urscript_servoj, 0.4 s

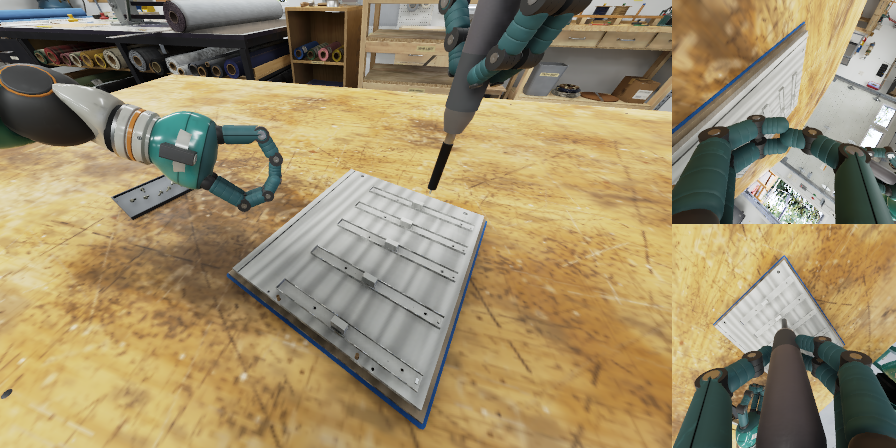R joints 103 41 -80 91 -79 86 37, 459 -36 235, -3 1 -100, -83 -56 2, 21, tips 0 -19 143, 12 20 146, -12 19 146. L joints 22 65 -36 109 -66 29 -43, 430 168 93, 37 -81 -45, 49 -24 83, 0, tips 0 5 129, 12 -4 130, -12 -2 130. Torso joints 479. Base. Head 15 45. Camera 187 21 276, 68 18 -71, 26 -97 0
servoj([1.7965, 0.7069, -1.3975, 1.5860, -1.3729, 1.4961, 0.6474]) # right
rq_move(213) # right
set_thumb([0.000, -0.019, 0.143]) # right
set_index([0.012, 0.020, 0.146]) # right
set_middle([-0.012, 0.019, 0.146]) # right
servoj([0.3844, 1.1363, -0.6239, 1.9015, -1.1547, 0.5145, -0.7505]) # left
rq_move(255) # left
set_thumb([0.000, 0.005, 0.129]) # left
set_index([0.012, -0.004, 0.130]) # left
set_middle([-0.012, -0.002, 0.130]) # left
set_torso([0.479])
set_base([0.000, 0.000, 0.0000])
set_head([0.2632, 0.7862])

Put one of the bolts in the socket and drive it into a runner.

servoj([1.6920, 0.8080, -1.4307, 1.5564, -1.4306, 1.4469, 0.4909]) # right
rq_move(243) # right
set_thumb([0.000, 0.004, 0.133]) # right
set_index([0.012, -0.001, 0.137]) # right
set_middle([-0.012, 0.001, 0.139]) # right
servoj([0.5611, 1.3040, -0.7178, 1.7872, -1.3031, 0.7577, -0.8545]) # left
rq_move(251) # left
set_thumb([0.000, 0.011, 0.130]) # left
set_index([0.012, -0.010, 0.130]) # left
set_middle([-0.012, -0.010, 0.131]) # left
set_torso([0.481])
set_head([0.2607, 0.7854])
